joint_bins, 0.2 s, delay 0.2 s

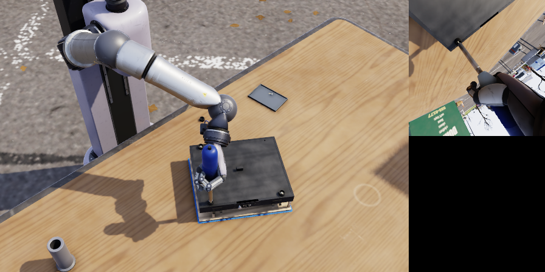R joints 127 5 32 69 -93 -73 6, 633 -194 949, -4 -95 -31, 89 11 -45, 0, tips 33 51 87, 17 32 66, 5 31 66, -8 28 62. Torso joints 626. Base. Camera 1052 -541 1788, -48 43 -77, 66 75 1

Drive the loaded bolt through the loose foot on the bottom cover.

128 128 128 128 128 128 128 0 127 128 128 128 128 128 127 128 128 128 128 129 128 128 128 128
